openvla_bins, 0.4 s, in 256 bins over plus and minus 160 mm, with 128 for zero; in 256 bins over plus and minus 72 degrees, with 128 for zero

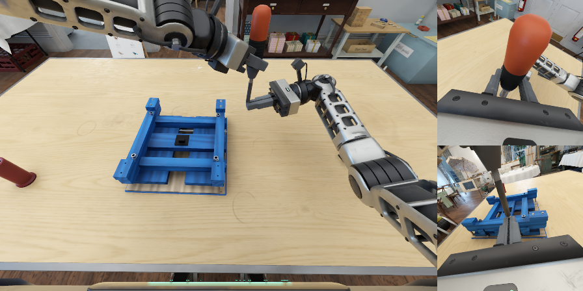R 94 -120 498, -97 23 3, -16 -78 61, 2. L 88 -199 398, 76 -3 65, 49 68 -54, 36. Base. Head 0 52. Camera 453, 0 -61 -79

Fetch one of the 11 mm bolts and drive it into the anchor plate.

128 128 128 128 128 128 1 130 128 128 128 128 128 61 128 128 128 128 128
